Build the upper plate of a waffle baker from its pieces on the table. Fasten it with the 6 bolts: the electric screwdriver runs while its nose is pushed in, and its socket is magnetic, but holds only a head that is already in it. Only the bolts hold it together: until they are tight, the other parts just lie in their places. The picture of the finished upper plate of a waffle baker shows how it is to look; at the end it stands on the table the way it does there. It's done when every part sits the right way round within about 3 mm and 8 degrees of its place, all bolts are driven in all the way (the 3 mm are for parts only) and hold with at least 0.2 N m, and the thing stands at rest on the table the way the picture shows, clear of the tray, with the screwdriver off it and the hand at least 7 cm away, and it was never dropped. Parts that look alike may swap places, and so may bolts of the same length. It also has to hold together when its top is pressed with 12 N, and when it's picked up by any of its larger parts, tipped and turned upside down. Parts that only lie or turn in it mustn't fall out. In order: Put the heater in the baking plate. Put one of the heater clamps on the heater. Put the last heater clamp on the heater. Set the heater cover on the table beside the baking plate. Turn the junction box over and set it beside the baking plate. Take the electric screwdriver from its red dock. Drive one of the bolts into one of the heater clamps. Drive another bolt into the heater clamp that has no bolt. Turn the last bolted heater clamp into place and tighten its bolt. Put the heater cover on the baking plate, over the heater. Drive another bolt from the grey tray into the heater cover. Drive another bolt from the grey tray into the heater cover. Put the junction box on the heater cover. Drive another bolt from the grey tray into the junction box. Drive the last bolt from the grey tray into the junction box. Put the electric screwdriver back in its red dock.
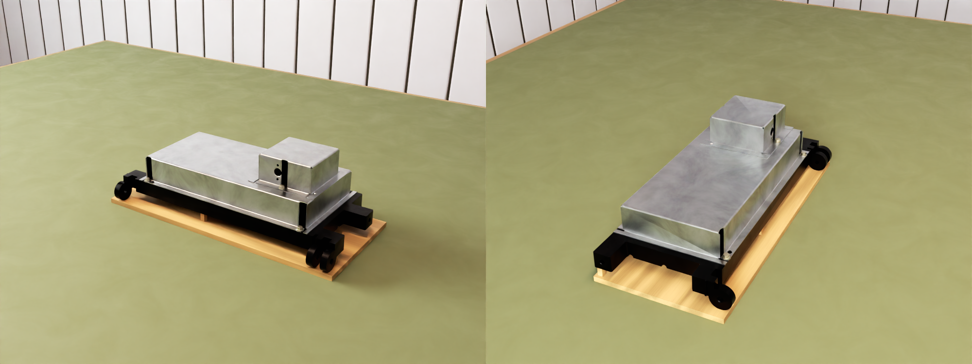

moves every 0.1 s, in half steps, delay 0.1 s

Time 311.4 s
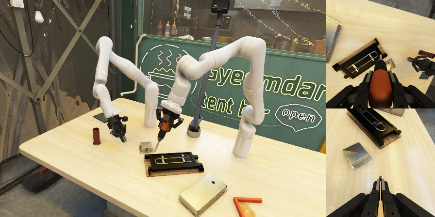C525 R460662480552578465453492412002e410543562 L512613440477596518410472535035e599518461

R555496403492510477500 L455486474499524516500
R551498408495510478500 L456490476499522516500
R545494418495510482500 L461496482500518513500
R534494435494508485500 L469506492500512509500
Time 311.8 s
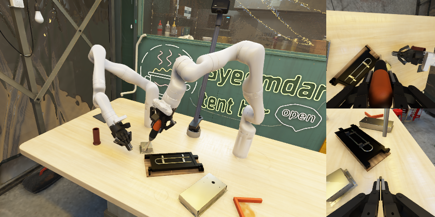C525 R472661461561567459446498416002e403556549 L503610435470593522421463550035e596522454

R522496452496506488500 L480514501
R512498471 L490514503499502503500
R504500486 L497508504
hold
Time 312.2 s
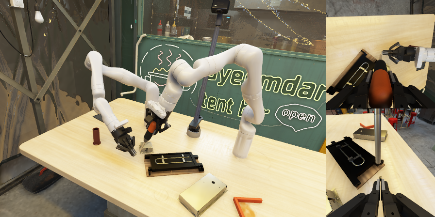C525 R478660450565561455443501418002e400563542 L498613434468592524426460554035e593525451

R498500501499500498500
R498500501
hold
hold
